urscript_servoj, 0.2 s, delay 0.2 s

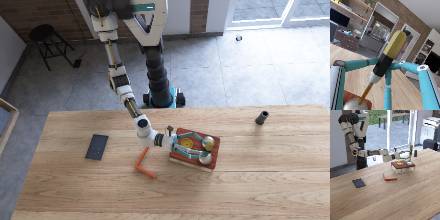R joints 31 -2 -29 78 96 -45 18, 645 274 984, 27 96 9, 96 -26 -4, 19, tips 0 -23 198, 4 12 195, -3 12 195. Torso joints 396. Base. Camera 908 167 1808, -49 -9 -86, -2 100 -9
servoj([0.5337, -0.0292, -0.5103, 1.3579, 1.6772, -0.7812, 0.3059])
rq_move(228)
set_thumb([0.000, -0.023, 0.198])
set_index([0.004, 0.012, 0.195])
set_middle([-0.003, 0.012, 0.195])
set_torso([0.396])
set_base([0.000, 0.000, 0.0000])

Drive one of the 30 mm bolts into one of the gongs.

servoj([0.5310, -0.0270, -0.5136, 1.3535, 1.6725, -0.7815, 0.3070])
rq_move(227)
set_thumb([0.000, 0.009, 0.186])
set_index([-0.017, -0.009, 0.182])
set_middle([0.017, -0.009, 0.183])
set_base([0.000, 0.000, 0.0001])
